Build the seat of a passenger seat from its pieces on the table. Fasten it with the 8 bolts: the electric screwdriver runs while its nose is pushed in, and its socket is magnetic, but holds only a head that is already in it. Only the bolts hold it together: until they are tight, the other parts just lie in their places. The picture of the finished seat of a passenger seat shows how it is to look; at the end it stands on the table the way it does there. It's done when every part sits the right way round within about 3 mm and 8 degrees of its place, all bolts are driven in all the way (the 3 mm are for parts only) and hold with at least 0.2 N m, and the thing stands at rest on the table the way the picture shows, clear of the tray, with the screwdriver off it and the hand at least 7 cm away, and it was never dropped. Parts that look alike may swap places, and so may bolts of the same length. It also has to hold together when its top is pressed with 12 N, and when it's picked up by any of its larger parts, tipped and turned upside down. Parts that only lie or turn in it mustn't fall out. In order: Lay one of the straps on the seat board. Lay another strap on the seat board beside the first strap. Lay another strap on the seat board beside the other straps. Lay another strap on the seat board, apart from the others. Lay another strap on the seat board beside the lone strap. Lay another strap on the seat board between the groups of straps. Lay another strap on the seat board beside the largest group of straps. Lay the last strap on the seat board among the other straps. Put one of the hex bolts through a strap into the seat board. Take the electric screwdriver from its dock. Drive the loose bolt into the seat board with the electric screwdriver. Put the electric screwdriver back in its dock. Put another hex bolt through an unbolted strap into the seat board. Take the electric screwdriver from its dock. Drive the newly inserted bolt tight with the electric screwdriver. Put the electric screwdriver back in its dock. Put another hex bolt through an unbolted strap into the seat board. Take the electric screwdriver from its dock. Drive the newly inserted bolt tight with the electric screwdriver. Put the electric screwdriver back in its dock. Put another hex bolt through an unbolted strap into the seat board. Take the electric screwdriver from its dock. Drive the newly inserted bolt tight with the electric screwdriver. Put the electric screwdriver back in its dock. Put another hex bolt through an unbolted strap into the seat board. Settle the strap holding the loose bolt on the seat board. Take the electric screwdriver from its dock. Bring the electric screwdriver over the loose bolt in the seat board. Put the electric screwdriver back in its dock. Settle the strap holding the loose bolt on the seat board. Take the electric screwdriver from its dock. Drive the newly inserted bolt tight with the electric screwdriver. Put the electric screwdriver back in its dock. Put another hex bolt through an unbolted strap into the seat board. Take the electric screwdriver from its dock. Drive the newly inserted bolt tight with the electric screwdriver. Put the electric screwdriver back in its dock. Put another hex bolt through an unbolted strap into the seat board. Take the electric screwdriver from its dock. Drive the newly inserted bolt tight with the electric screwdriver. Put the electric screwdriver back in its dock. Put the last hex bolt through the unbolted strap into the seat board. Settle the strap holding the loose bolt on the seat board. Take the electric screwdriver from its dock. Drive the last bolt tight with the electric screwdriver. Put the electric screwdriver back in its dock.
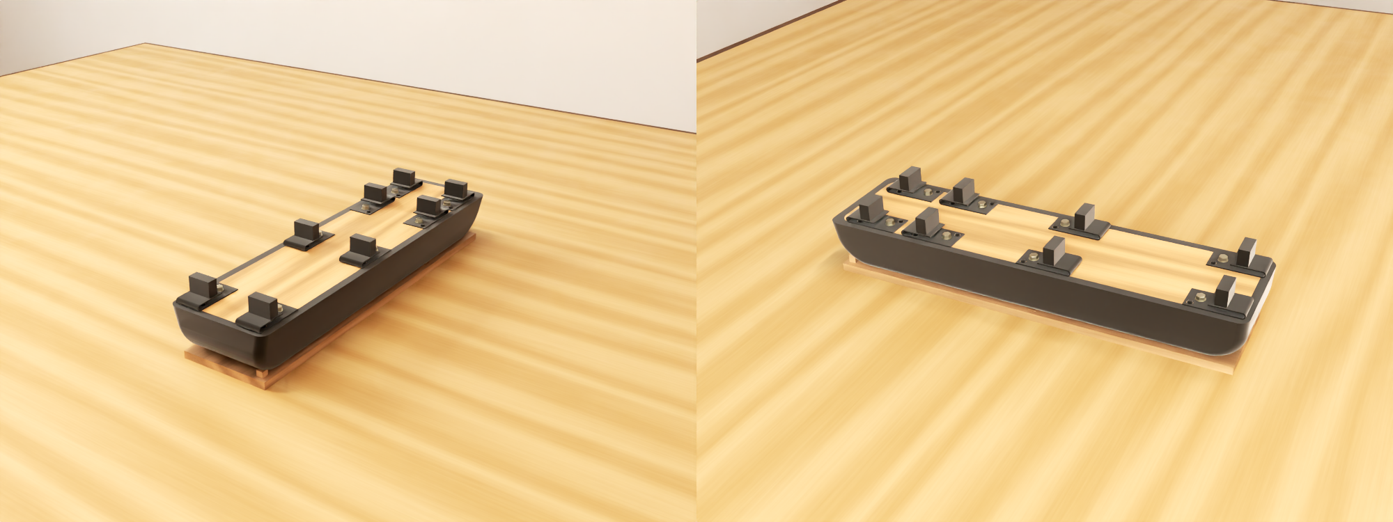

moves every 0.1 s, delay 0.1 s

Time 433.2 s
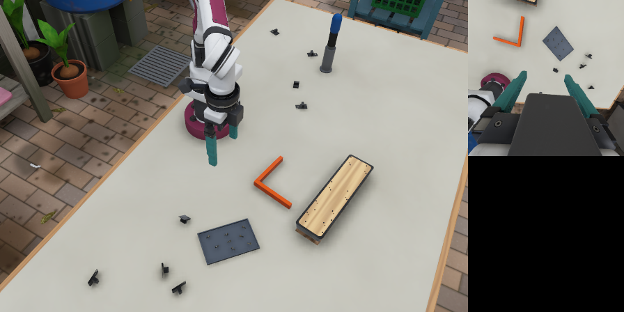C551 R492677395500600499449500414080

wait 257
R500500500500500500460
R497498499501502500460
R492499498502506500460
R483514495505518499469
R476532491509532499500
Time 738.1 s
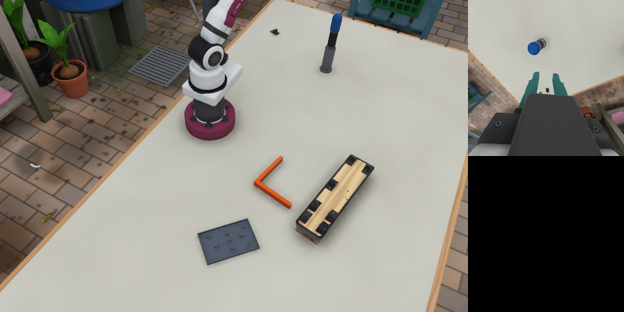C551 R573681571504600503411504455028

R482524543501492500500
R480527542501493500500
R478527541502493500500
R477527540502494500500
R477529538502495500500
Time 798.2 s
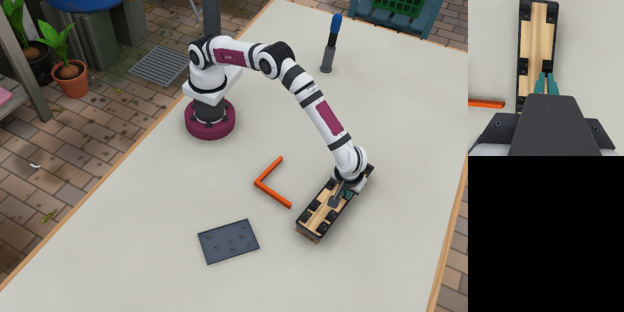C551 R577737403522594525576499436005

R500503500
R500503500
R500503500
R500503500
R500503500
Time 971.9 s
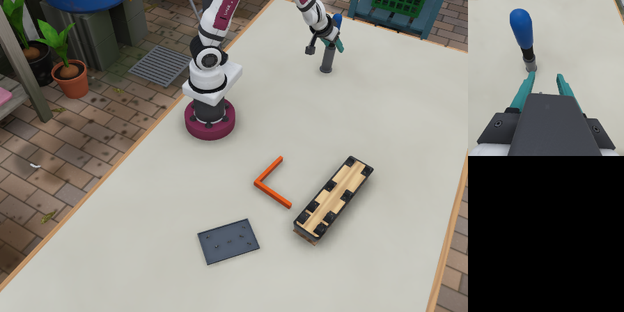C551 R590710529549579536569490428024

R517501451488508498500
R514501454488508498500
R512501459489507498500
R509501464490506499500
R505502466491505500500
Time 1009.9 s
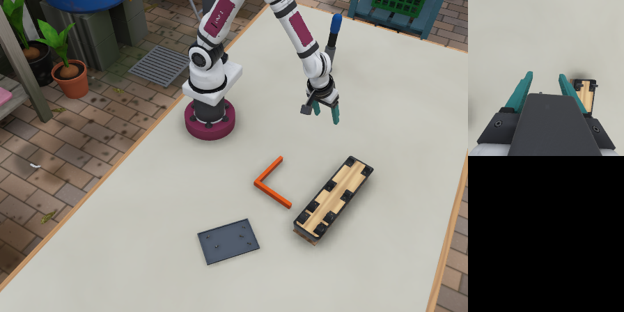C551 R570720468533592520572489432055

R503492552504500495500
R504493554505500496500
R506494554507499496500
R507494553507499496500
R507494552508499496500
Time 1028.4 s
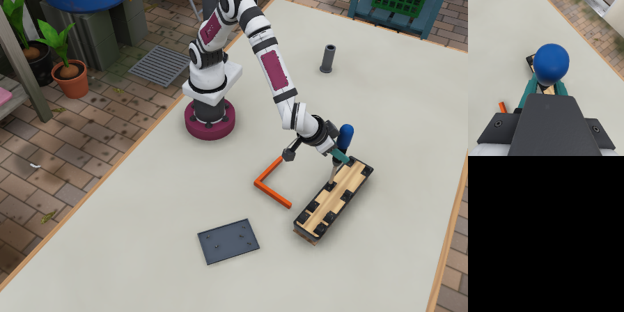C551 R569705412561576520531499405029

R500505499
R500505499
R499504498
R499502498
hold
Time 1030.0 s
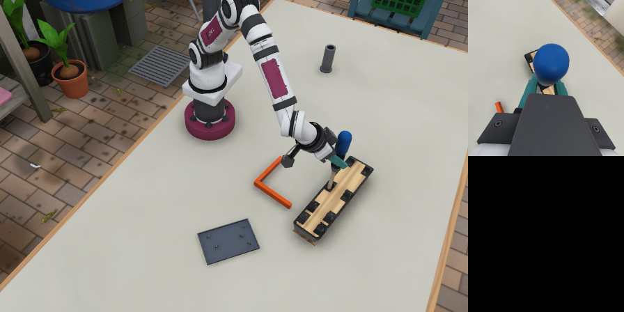C551 R569709412562576520531499405029

hold
R500503500
hold
hold
R501503501
R500504501
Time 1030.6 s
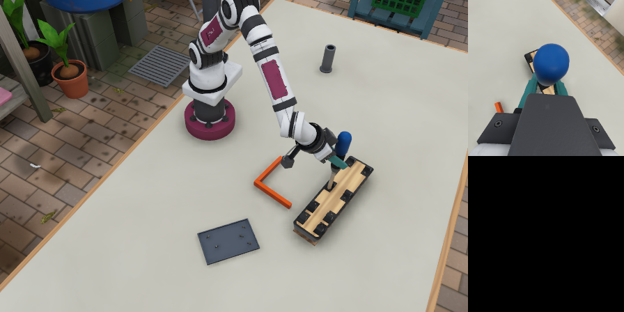C551 R569710412561576520531500405029

hold
hold
R500503501
R500503500
R500503500
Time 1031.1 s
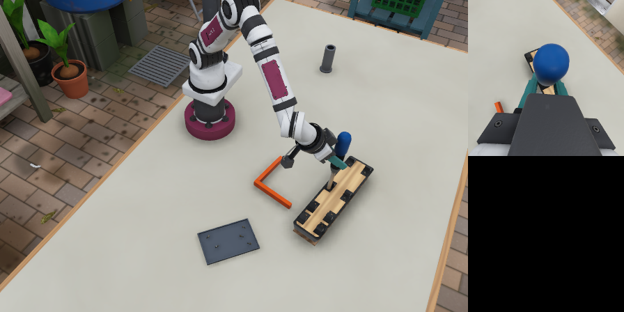C551 R569710412562576519531499405029

hold
R501503501
hold
R500503501
R500503500
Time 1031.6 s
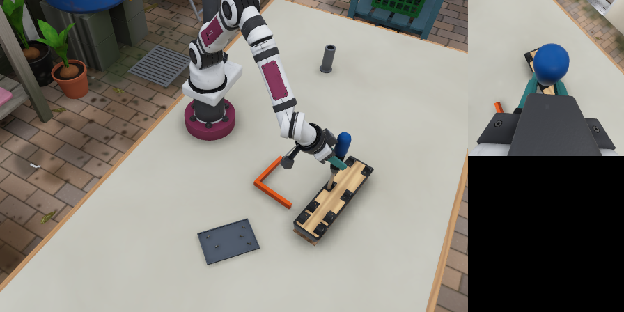C551 R569710412561577519531499405029

hold
hold
hold
R500503501
hold
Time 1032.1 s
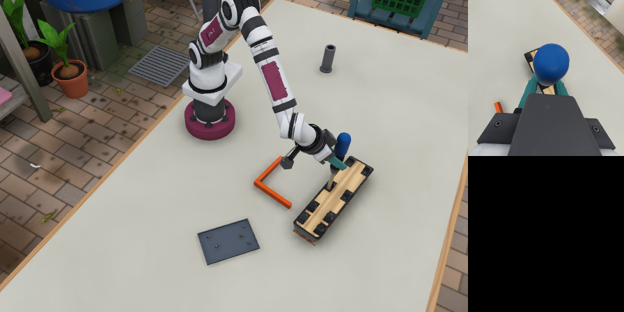C551 R569711412562576520531500405029

R500503500
hold
hold
hold
R501503500
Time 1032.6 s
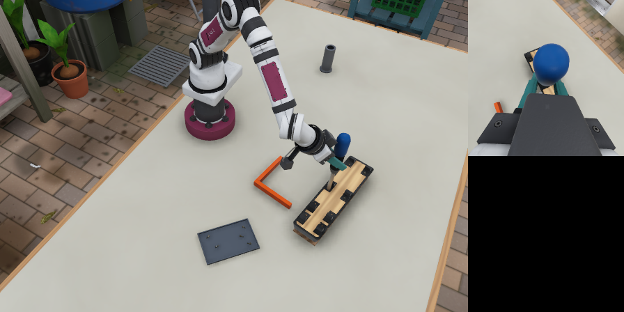C551 R569711412562576520531500405029

hold
R500503501
hold
hold
R500503501
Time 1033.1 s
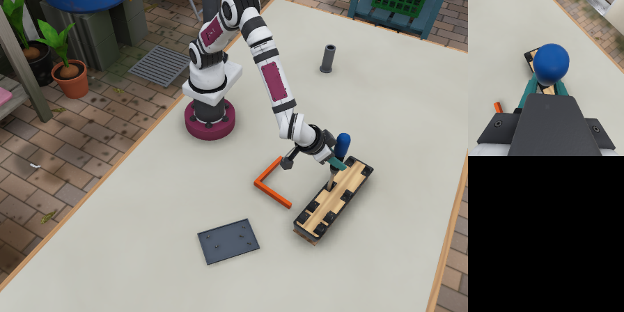C551 R569711412562576520531499405029

hold
R500503501500501500500
hold
hold
hold
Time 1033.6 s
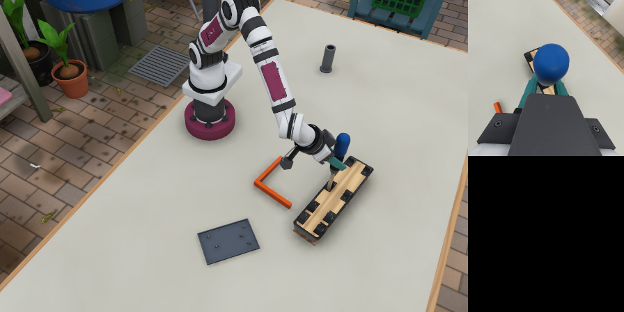C551 R569711412562576519531499405029

hold
hold
hold
hold
hold
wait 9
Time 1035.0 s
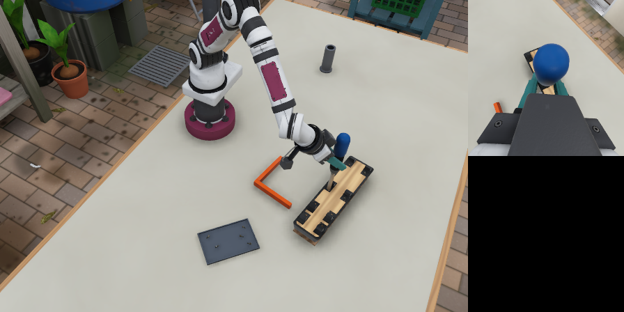C551 R569711412562576519531499405029

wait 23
R500501500
R500499500
R500499499
R499500498
R498501496501500499500
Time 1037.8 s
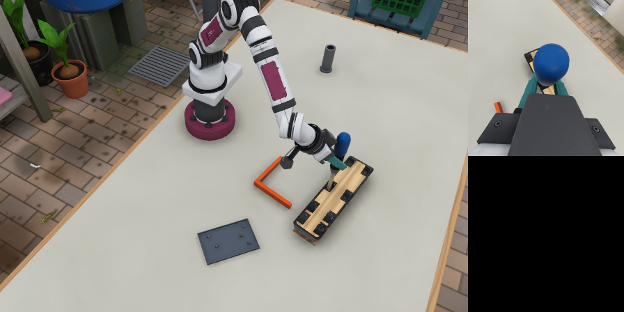C551 R569710412562576520531500405029

R497502494502500499500
R495502491503500498500
R493502489504501497500
R492502487505501497500
R491502486506500497500
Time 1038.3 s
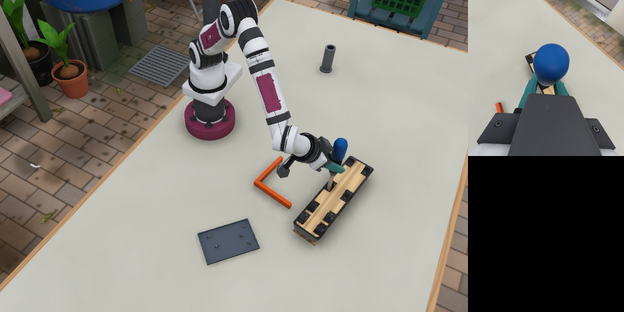C551 R566710408567569528531508405029

R491503486506500496500
R491504486507501496500
R492505486507501496500
R493505487507501496500
R494505488506501496500
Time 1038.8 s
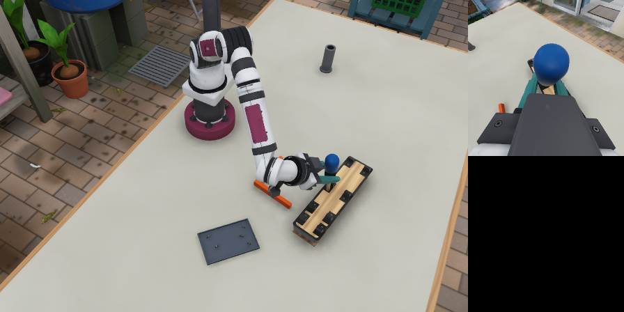C551 R562712401575552542534524409029

R495505489505501497500
R496504491504501497500
R498503494503501497500
R499502497502501498500
R500500498
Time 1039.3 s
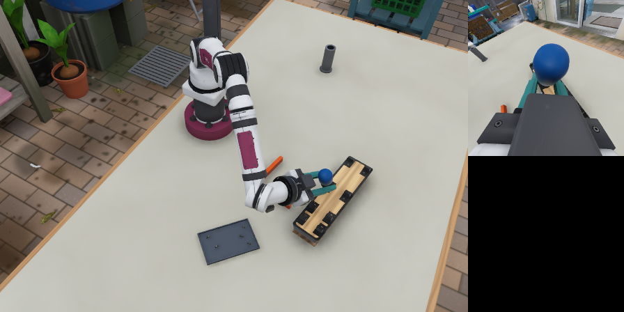C551 R560713398578542547535532412029

R499498499
R499495498499500500500
R499495498
hold
R500499499
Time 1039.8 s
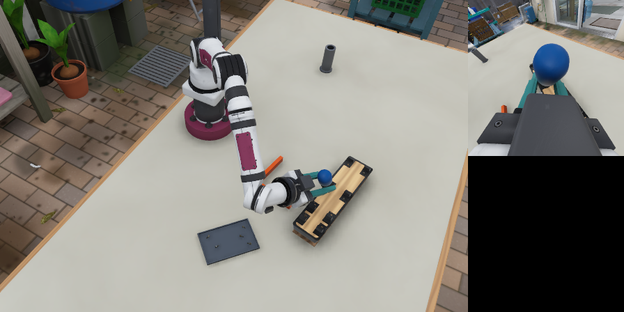C551 R560712397578542546535532412029

hold
hold
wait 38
R500495500
R499489499
R502483512500499501500
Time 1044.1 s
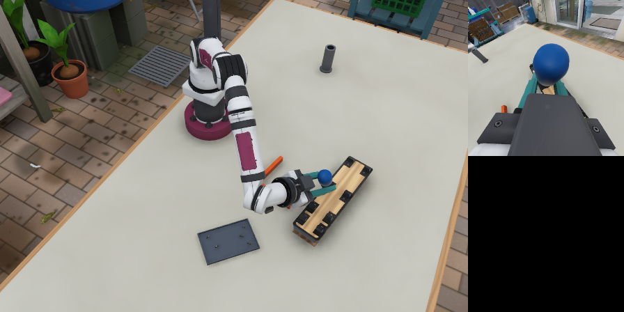C551 R560710397578542546535532412029

R508479530500498502500
R512480542499496503500
R512483546498494504500
R512486548497493505500
R513487550497493505500
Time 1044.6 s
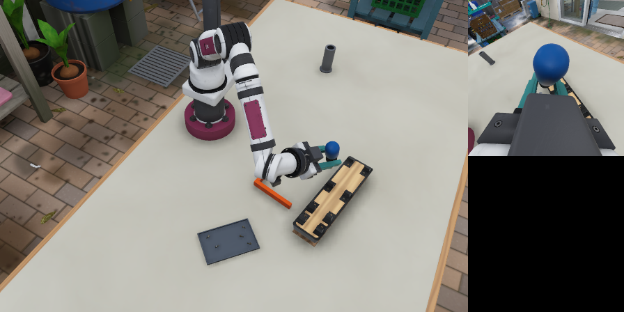C551 R566700418572549549539531413029

R513487550497493505500
R513488549497493505500
R512489549496494505500
R512491550496494504500
R513492550496494503500
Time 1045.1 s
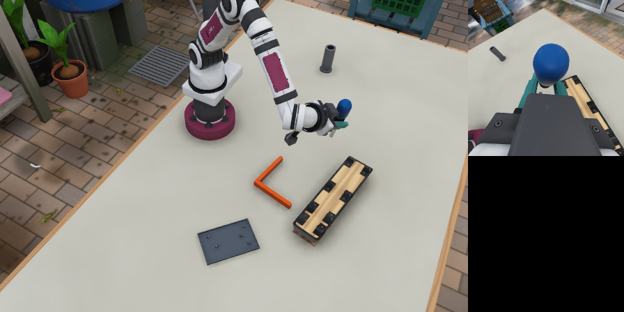C551 R573695443562559552544528415029

R513491550496494503500
R513491550496494503500
R512492550496494503500
R510493550495494502500
R508493550495494501500
